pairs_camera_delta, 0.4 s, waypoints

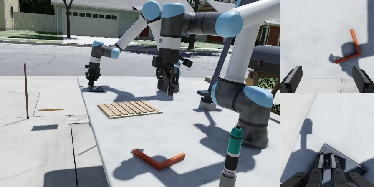R -351 -78 1731, -21 95 21, 67 -1 74, 11. L 91 -16 888, -7 96 26, 31 27 -91, 85. Camera 443, 7 -96 -26

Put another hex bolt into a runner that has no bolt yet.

R: position x=+0 y=+3 z=+1 | L: position x=+0 y=+0 z=+0 grip=+1
